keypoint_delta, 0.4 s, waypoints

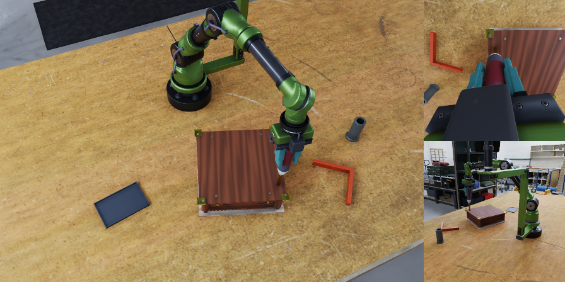R 208 865 561, 2 99 -11, -97 0 -23, 33. Camera 1097, 1 81 58, 100 -1 0

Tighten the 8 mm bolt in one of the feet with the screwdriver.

R500504500490500498510500503
